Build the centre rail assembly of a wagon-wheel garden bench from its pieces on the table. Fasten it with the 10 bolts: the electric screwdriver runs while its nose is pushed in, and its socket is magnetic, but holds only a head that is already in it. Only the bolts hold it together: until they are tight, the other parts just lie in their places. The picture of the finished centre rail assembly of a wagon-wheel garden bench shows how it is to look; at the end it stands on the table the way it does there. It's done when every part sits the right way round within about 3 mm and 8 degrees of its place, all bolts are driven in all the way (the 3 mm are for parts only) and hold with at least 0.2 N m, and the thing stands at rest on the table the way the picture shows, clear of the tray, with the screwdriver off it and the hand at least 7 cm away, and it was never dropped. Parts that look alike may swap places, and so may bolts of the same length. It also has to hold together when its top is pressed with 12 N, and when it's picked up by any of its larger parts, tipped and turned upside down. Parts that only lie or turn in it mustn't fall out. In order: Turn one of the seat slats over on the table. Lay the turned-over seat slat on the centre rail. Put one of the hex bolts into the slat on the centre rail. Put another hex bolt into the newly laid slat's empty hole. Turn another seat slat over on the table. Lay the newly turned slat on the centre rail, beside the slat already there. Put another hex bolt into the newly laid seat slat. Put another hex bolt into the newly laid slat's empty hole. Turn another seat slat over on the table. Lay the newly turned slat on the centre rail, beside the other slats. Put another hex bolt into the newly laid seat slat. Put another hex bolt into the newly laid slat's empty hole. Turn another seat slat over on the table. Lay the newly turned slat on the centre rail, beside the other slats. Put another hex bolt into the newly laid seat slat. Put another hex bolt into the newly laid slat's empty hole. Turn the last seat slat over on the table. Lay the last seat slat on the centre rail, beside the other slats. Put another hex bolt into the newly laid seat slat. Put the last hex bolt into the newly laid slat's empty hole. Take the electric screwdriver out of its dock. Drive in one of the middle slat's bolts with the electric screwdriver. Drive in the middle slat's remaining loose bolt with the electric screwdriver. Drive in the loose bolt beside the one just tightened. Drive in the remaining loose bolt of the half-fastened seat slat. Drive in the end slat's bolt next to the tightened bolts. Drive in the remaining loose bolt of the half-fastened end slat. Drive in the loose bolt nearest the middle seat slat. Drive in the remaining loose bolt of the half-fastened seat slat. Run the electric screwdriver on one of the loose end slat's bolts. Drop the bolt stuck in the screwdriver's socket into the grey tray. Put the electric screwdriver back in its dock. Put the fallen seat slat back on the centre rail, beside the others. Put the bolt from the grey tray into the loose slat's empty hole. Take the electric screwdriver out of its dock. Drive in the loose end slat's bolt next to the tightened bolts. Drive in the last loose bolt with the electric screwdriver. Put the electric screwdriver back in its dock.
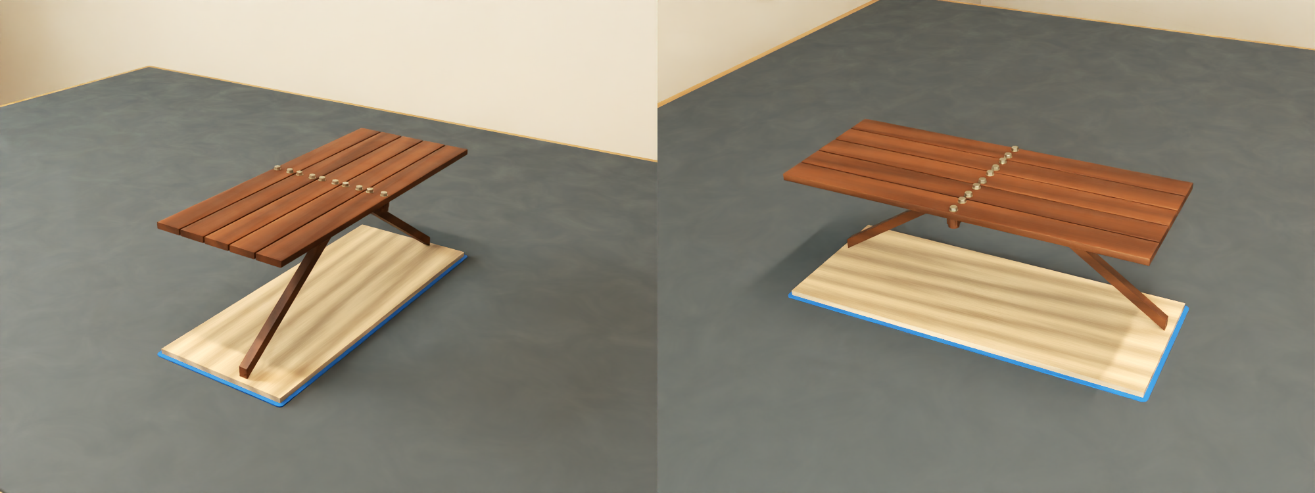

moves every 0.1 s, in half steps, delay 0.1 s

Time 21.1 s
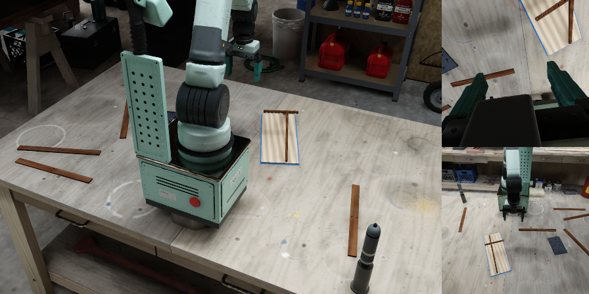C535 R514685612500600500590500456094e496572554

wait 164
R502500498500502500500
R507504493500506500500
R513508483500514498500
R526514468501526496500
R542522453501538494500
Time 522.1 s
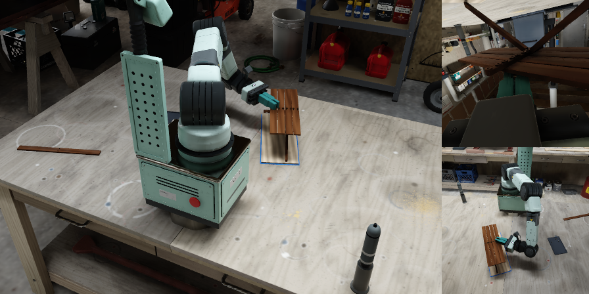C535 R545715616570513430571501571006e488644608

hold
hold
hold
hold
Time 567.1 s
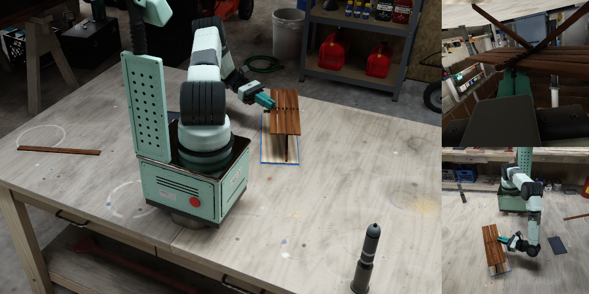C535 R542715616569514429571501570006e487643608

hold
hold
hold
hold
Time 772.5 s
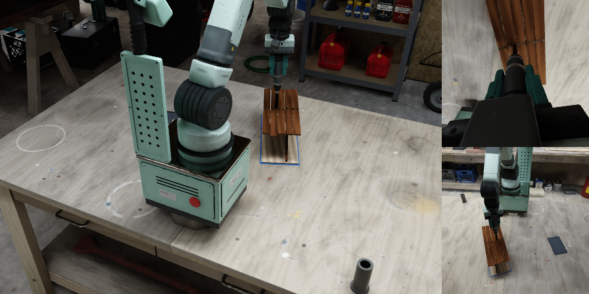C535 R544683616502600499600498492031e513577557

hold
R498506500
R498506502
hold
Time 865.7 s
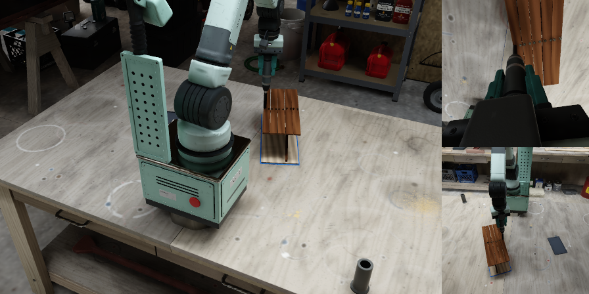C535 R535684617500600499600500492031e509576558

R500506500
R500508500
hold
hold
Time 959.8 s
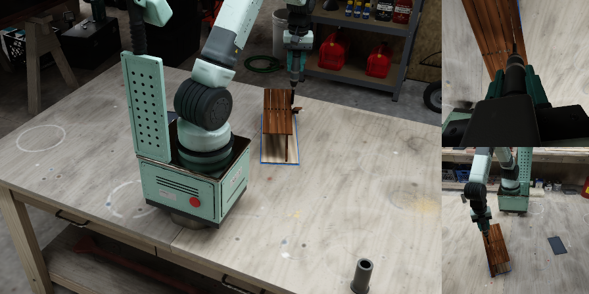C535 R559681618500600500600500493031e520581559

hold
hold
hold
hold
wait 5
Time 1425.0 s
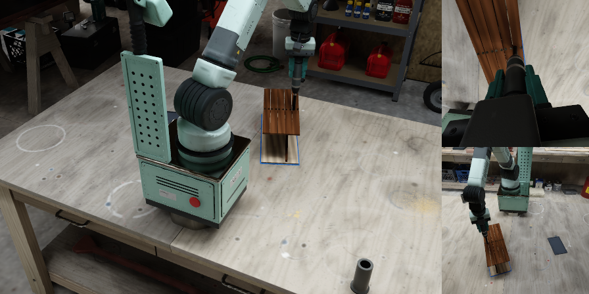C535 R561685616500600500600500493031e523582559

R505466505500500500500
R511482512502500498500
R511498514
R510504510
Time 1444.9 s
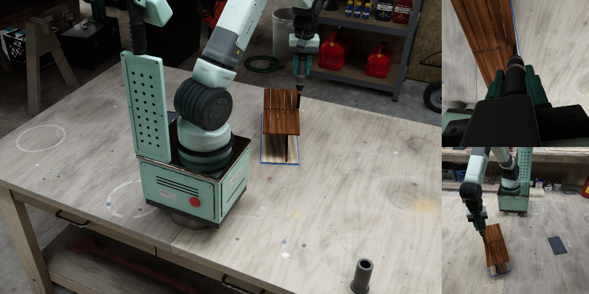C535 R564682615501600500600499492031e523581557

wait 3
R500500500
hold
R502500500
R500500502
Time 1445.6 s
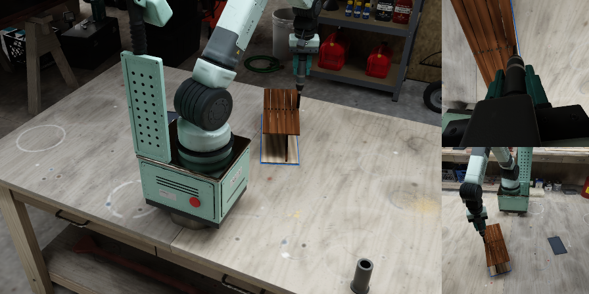C535 R564682615501600500600499492031e523582557

hold
R498500502
R500502500
hold
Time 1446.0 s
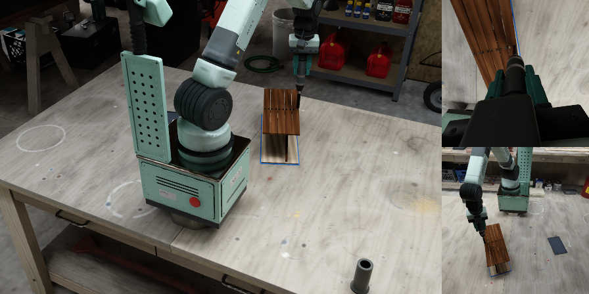C535 R564683615501600500600499492031e523582558

R500498500
hold
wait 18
R500496500
R500494500
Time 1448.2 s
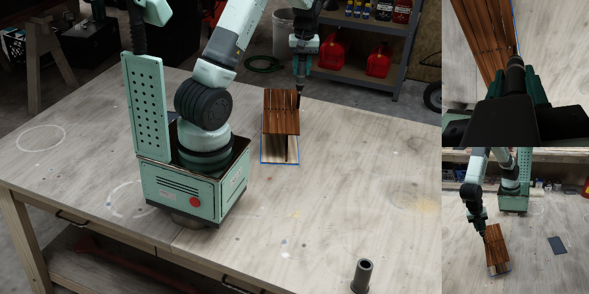C535 R564683615501600500600499492031e523582558

R500494498
hold
R502498498
hold
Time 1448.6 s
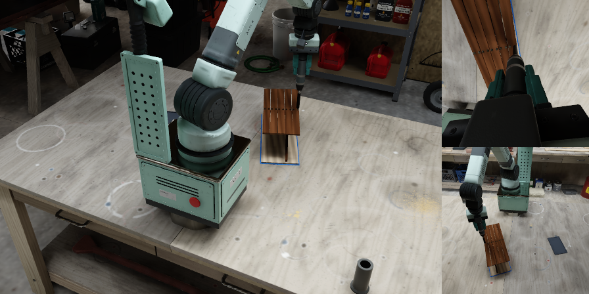C535 R564682615501600500600499492031e523582557

hold
hold
R500500500
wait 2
R500500500
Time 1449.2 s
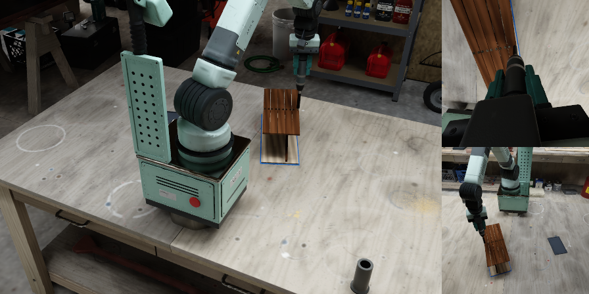C535 R564682615501600500600499492031e523582557

hold
R500502500
R500502500
R500502500
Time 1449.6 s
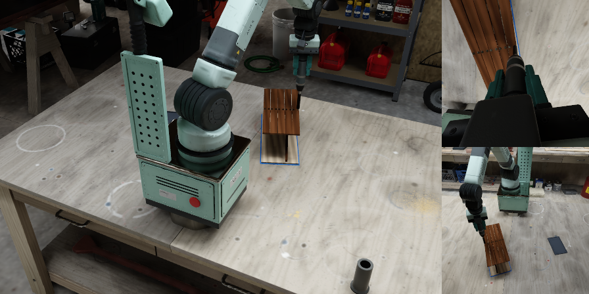C535 R564683615501600500600499492031e523582558

R500498500
hold
hold
hold
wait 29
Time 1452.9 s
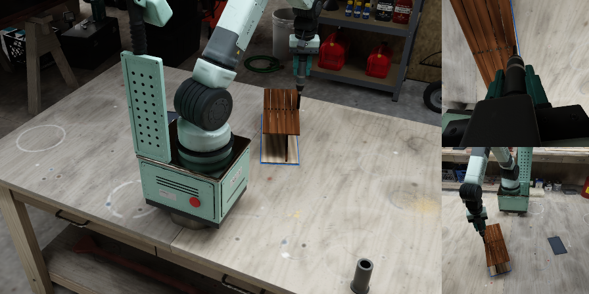C535 R564683615501600500600499492031e523582558

hold
hold
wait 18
R500500500
R500502500
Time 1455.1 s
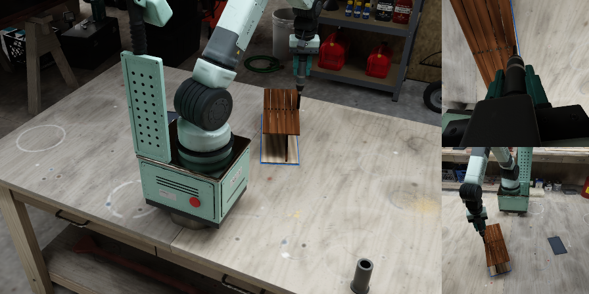C535 R564683615501600500600499492031e523582558

R500504500
R500506498
R500508498
hold
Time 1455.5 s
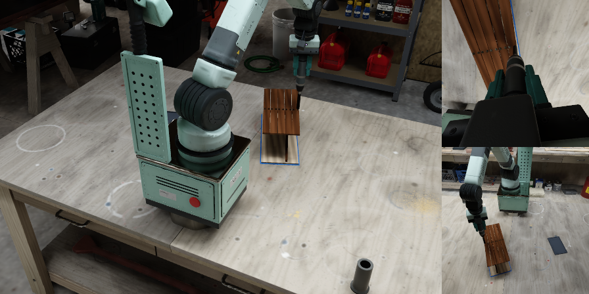C535 R564683615501600501600499493031e523582558

R498506502
R498506502
R498508502
R500510500502500500500
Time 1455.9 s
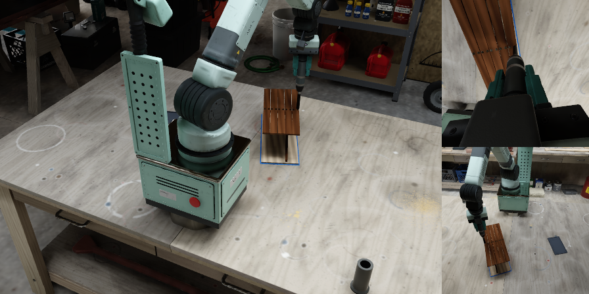C535 R564684615501600500600499493031e523582558

R500510500
R500508500
hold
hold
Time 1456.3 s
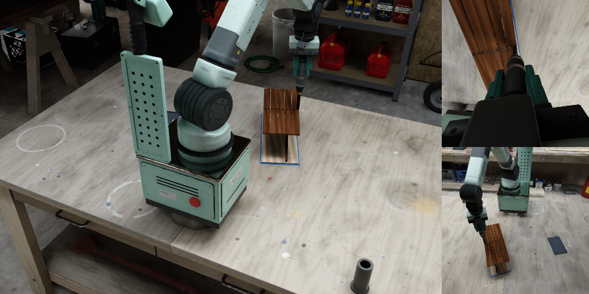C535 R564684615501600500600499492031e524582558

R500508500
hold
hold
hold
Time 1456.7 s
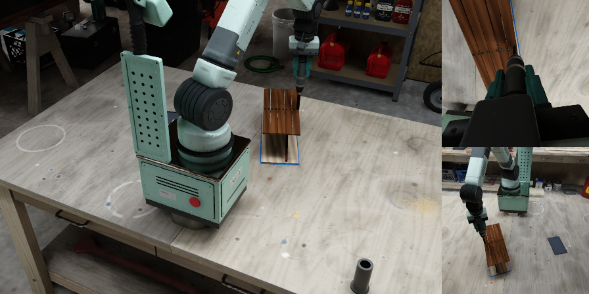C535 R564684615501600501600499493031e524582558

hold
hold
hold
hold
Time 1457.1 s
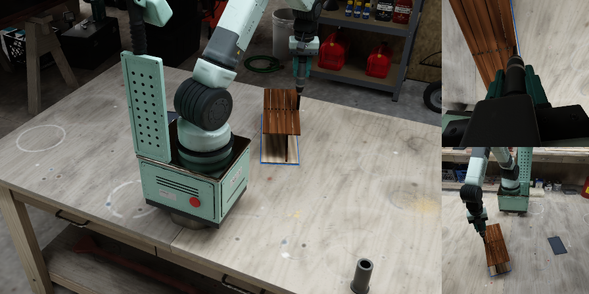C535 R564684615501600501600499493031e524582558

R500506500
hold
R500508498
hold
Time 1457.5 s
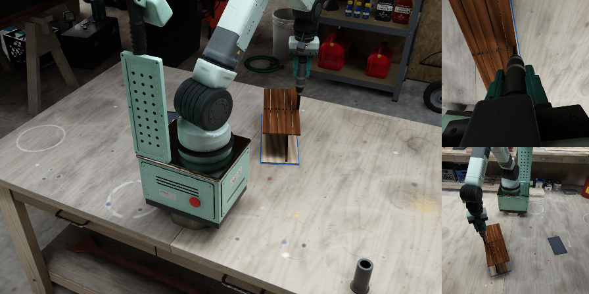C535 R564685615501600501600499493031e524582558

hold
hold
hold
hold
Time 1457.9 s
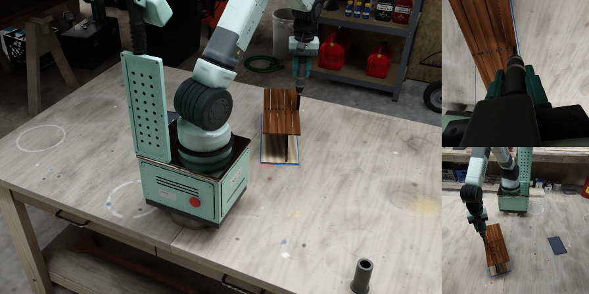C535 R564685615501600501600499493031e524582558

R500506500
hold
hold
hold
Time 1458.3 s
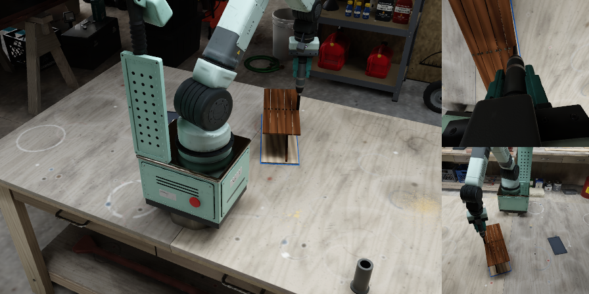C535 R564685615501600501600499493031e524582558

hold
hold
hold
hold
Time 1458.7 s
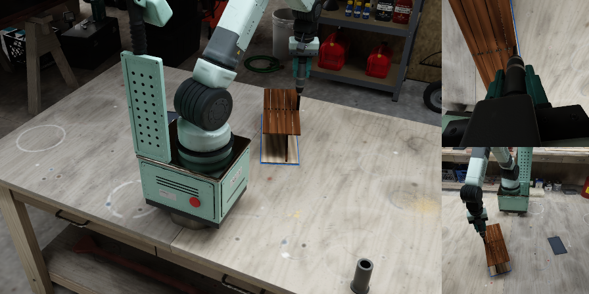C535 R564685615501600501600499493031e524582558

hold
hold
R500506500
hold
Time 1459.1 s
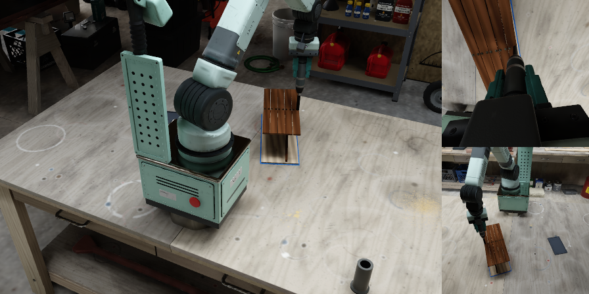C535 R564685615501600501600499493031e524582558

R500508500
hold
hold
hold
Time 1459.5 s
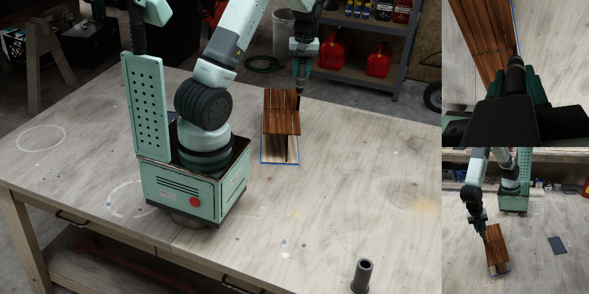C535 R564685615501600501600499493031e524583558

hold
hold
hold
hold
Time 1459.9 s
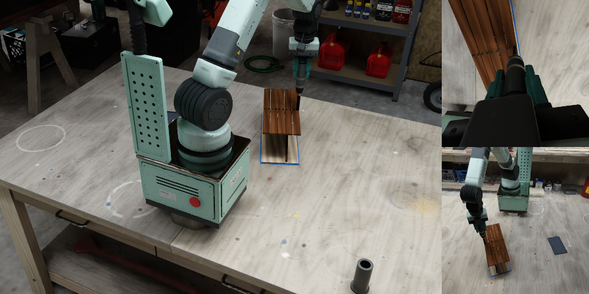C535 R564685615501600501600499493031e524583558

R500508500
hold
hold
R500508498
hold
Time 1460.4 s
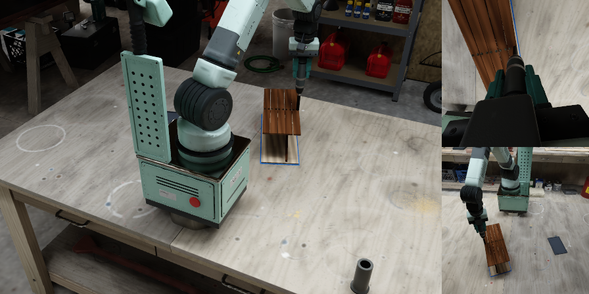C535 R564685615501600501600499493031e524583558

hold
R500510498
hold
hold
hold
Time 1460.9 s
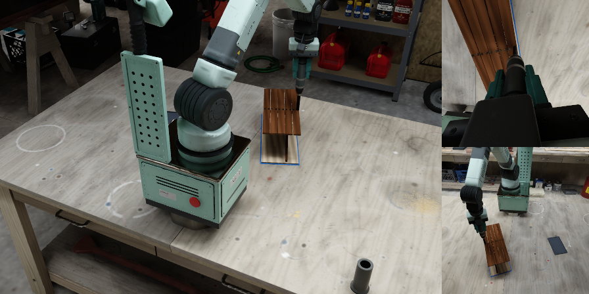C535 R564686615501600501600499493031e524583558

hold
hold
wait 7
R500498498
R498474498
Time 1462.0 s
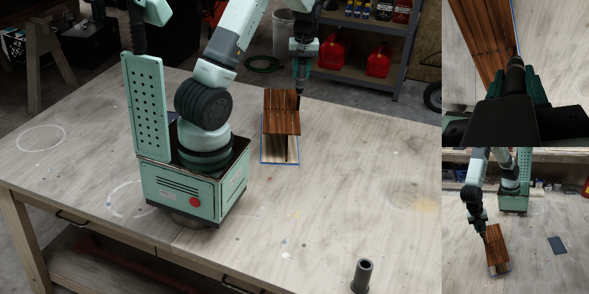C535 R564686615501600501600499493031e524583558

R496460501
R495460505
R494474509
R492482512
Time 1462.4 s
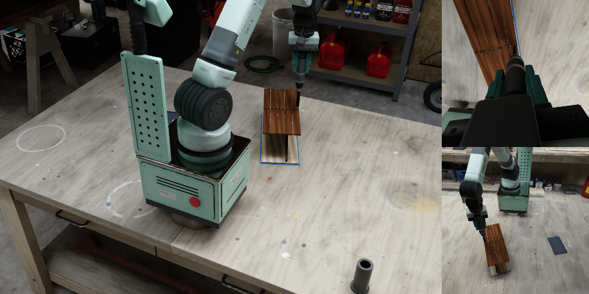C535 R563679616501600501600499492031e522581557

R492490512
hold
hold
hold
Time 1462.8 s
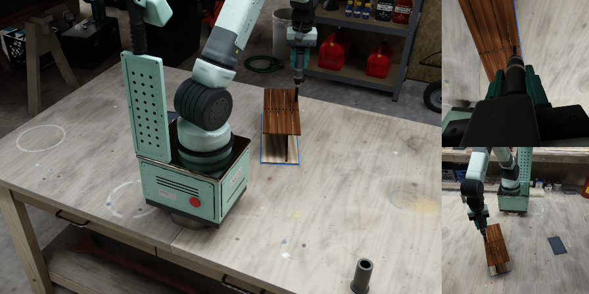C535 R562678617501600501600499493031e521581557

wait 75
R500496500
R500490500
R502480500
R503474483500502500500
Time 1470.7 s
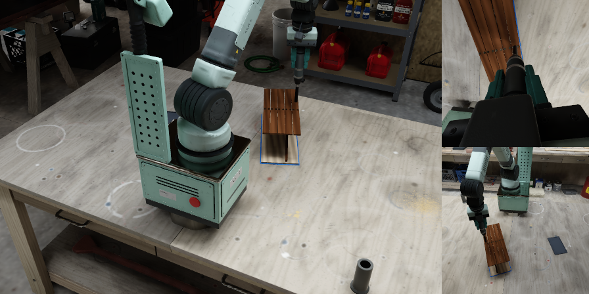C535 R562677617501600501600499492031e521580557

R504474460500504500500
R511482433500510500500
R515492411500512502500
R518498395498514502500
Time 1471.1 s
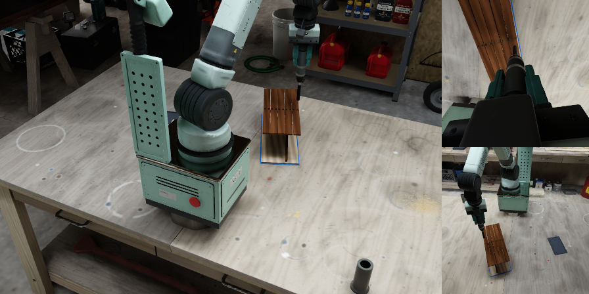C535 R563673610501600501599499489031e519577551

R517500391498514502500
R518498384498516500500
R517496389498514500500
R518496386498514500500
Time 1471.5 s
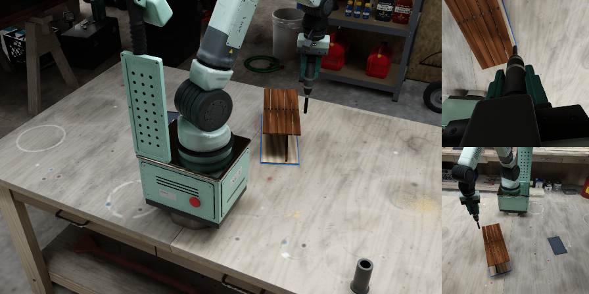C535 R567673588500600501598500479031e515571541

R519498388500514500500
R516500387500514500500
R514504383500514500500
R514504387498512500500
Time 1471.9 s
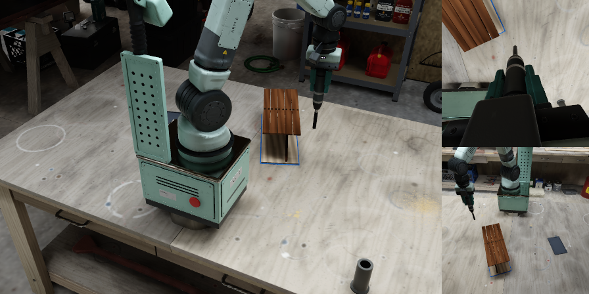C535 R571673564500600500595500469031e512568531

R518504386498512498500
R518502386498512498500
R517500389500512500500
R517502391500512500500
